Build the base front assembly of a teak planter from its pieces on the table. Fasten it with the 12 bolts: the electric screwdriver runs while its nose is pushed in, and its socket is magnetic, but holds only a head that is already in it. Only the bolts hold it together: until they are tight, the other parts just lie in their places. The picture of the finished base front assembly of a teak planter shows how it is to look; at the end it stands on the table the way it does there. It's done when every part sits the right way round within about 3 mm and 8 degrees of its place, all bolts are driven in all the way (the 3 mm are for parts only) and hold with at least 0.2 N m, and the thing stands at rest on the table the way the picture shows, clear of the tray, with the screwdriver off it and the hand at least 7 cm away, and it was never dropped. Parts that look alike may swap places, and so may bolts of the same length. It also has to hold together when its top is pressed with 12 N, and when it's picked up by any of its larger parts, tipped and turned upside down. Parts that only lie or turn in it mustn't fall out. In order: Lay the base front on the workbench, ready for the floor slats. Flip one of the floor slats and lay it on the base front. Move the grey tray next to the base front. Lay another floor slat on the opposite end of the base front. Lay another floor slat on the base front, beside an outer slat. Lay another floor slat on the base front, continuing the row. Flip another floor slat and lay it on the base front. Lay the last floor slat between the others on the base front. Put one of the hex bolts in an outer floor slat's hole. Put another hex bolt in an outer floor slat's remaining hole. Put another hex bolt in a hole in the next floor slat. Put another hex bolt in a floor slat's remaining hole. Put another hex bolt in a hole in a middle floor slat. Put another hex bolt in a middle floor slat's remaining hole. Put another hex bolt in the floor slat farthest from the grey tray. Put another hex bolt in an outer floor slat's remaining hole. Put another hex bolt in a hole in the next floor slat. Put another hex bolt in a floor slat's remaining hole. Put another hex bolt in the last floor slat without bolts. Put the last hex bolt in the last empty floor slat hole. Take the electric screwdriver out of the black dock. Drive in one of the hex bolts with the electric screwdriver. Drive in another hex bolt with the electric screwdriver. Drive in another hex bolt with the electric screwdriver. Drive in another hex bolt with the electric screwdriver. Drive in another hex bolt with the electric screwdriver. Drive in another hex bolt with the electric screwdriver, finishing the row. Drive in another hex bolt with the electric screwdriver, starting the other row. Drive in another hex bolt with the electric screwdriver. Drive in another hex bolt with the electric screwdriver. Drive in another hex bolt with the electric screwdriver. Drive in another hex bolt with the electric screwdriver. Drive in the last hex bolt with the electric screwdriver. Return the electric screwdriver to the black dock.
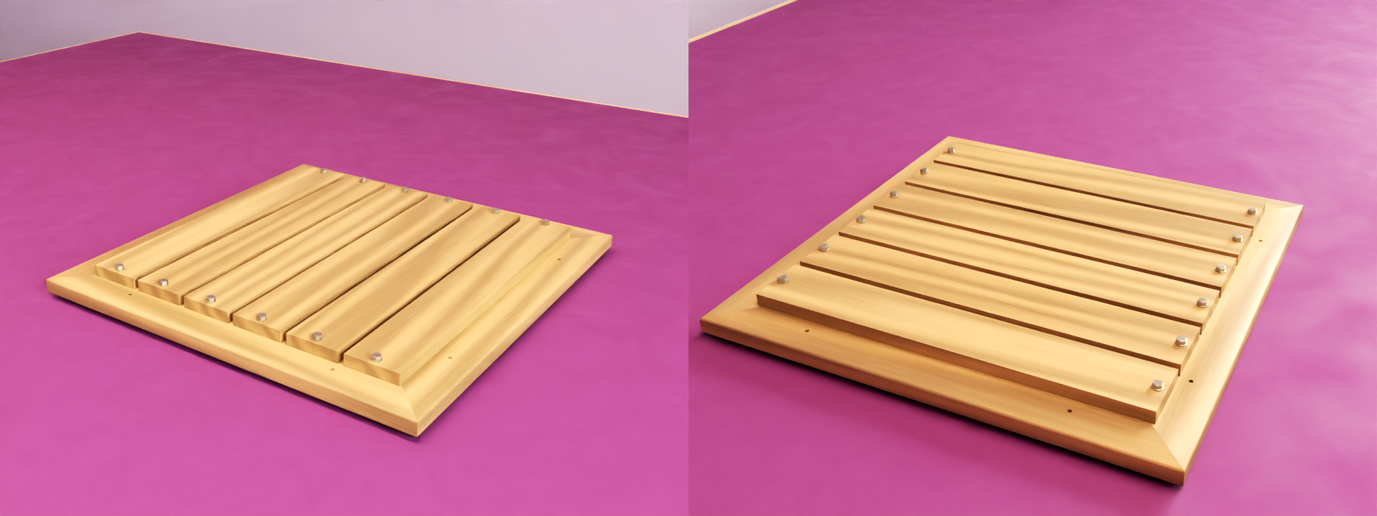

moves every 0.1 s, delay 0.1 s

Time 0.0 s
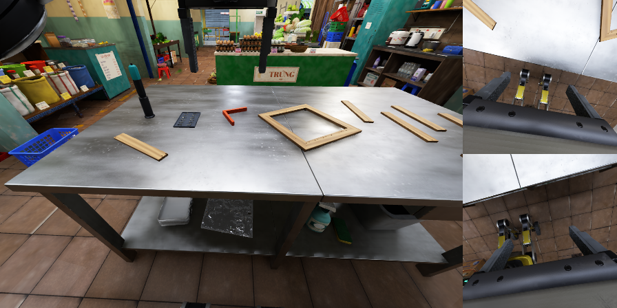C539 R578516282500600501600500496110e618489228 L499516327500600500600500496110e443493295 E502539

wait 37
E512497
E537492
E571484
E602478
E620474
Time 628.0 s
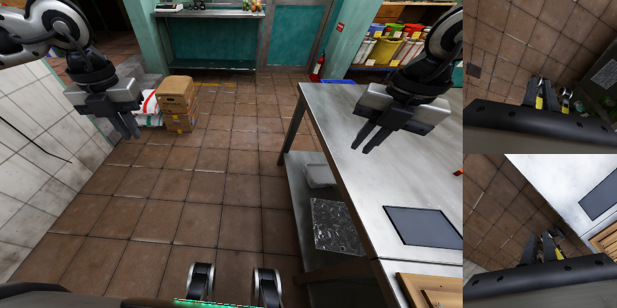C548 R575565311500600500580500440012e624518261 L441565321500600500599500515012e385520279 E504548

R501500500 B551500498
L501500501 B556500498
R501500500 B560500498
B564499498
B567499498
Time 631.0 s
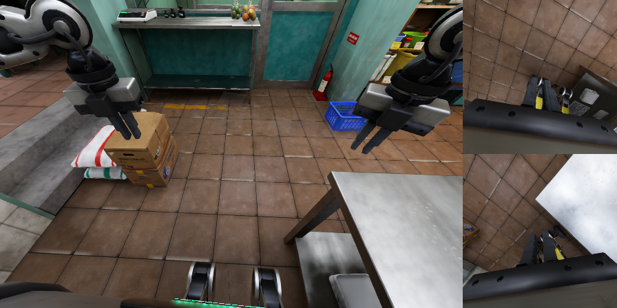C548 R575565311500600500580500440012e624518258 L440565321500600499599500515012e384519276 E504548

hold
hold
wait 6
R500497500 L500497500
R500491500e500491500 L500491500e500491500
R500483500e500482500 L500483500e500482500
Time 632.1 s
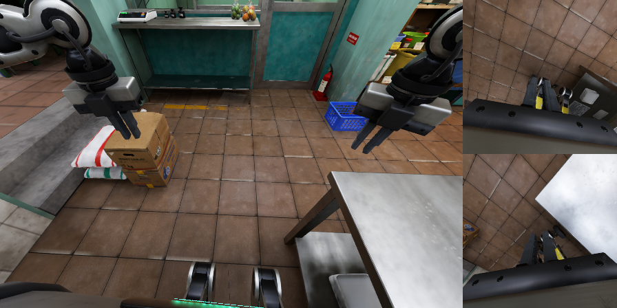C548 R575565311500600500580500440012e624518258 L440564321500600500599500515012e384520276 E504548

R500477500e500475500 L500477500e500475500
R500473500e500472500 L500473500e500472500
R500469500e500469500 L500469500e500469500
R500468500e500468500 L500468500e500468500
R500470500e501469501 L500470500e499469501
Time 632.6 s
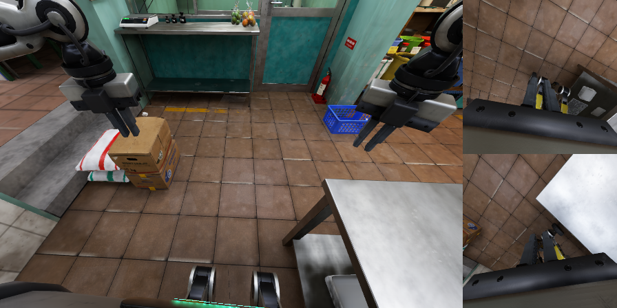C548 R575562311500600500580500440012e623515258 L440562321500600500599500515012e385517276 E504548

R500475500e501473501 L500475500e499473501
R500481500e502480502 L500481500e499480502
R500488500 L500488500
hold
hold
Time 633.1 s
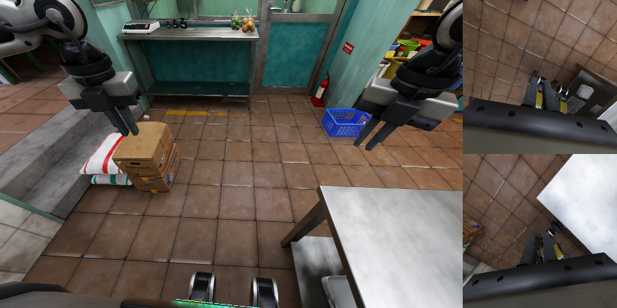C548 R575562311500600500580500440012e623515258 L440562321500600500599500515012e385517276 E504548

hold
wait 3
E493498
E472491
E440481
E405471
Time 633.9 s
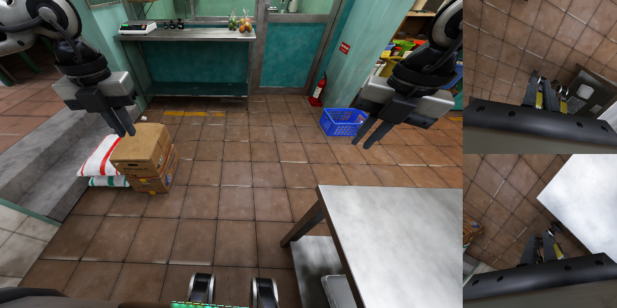C548 R572562313500600500582500443012e622515262 L437562319500600500598500518012e383517272 E503548

E379463
E367460
E371461
E390467
E423477
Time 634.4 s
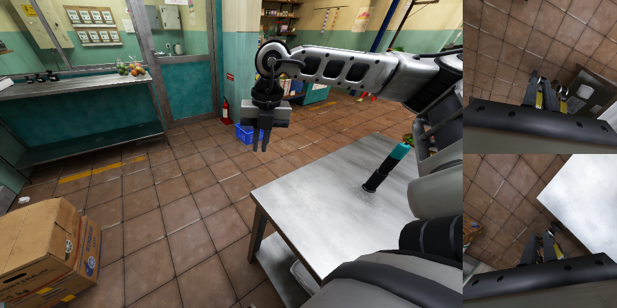C536 R505567337500600500600500505012e577520327 L395566259500600500566500575012e381521189 E465536

hold
hold
hold
hold
hold
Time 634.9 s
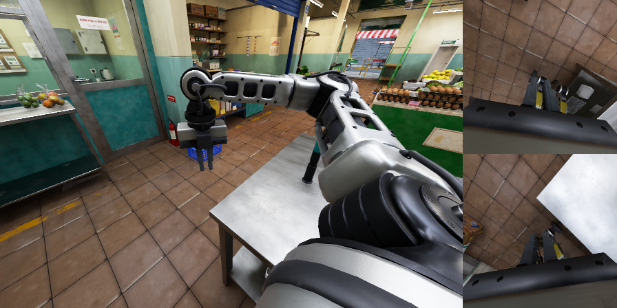C533 R483568335500600500597500525012e555521339 L391568236500600500550500587012e391523165 E453533

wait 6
R501500500500500500540
R505500502500501500540
R513500506500502500525
R525500512500504500500
R535499517500506500500
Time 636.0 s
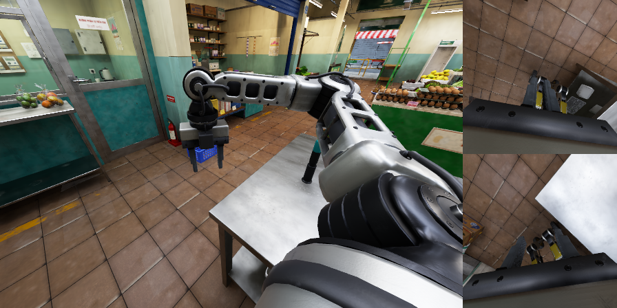C533 R487568337500600500597500523057e560523338 L391568236501600500550500587012e391523165 E453533

R542499521500508500500
R544499522500509500500
R546499522500508500500
R546499522500508499500
R547500523500508499500
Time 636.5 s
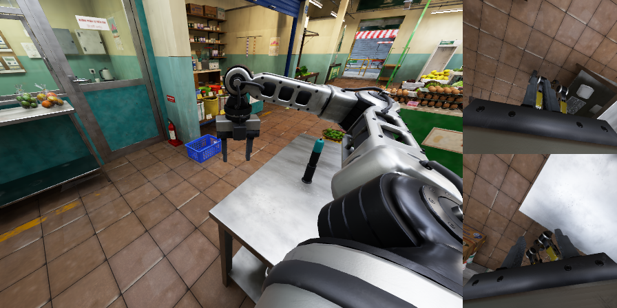C533 R510568348499600500600501509057e579531330 L391568236501600500550500587012e391523165 E453533

R546500523500508499500
R546500523501509500500
R546499522501509500500
R546499522500508499500
R546500523500508499500e511511488
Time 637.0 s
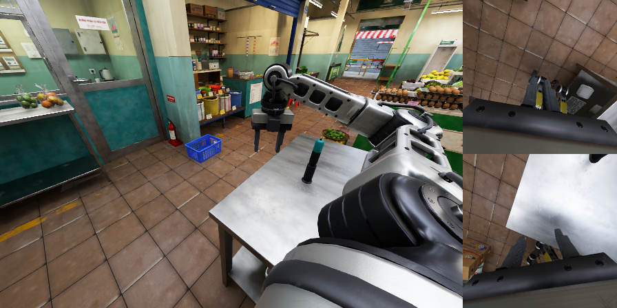C533 R534567360499600500600501493057e591537320 L391568236501600500550500587012e391523165 E453533

R546499523500508500500
R546498523500508500500
R546498523500508499500
R545499523501509499500
R545499523501509499500
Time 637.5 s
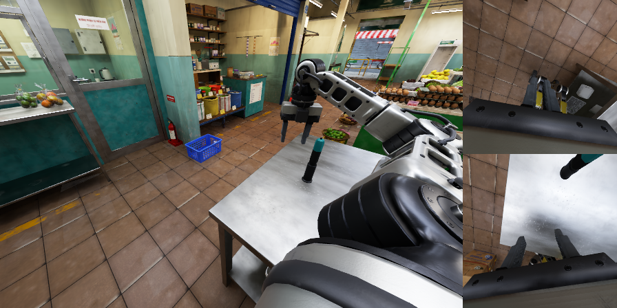C533 R557566371499600500598501480057e594538316 L391567236500600500550500587012e391522165 E453533

R546499522501508499500
R545498523500508499500
R544499523500508500500
R541499521501508499500
R534499517501506499500
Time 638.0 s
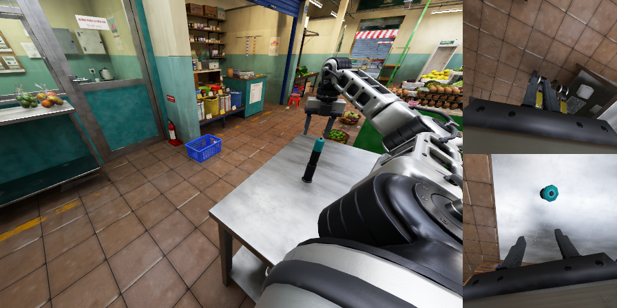C533 R583565384499600499593501463057e593536318 L391567236501600500550500587012e391522165 E453533

R522499512501504499500
R511500507
hold
hold
hold
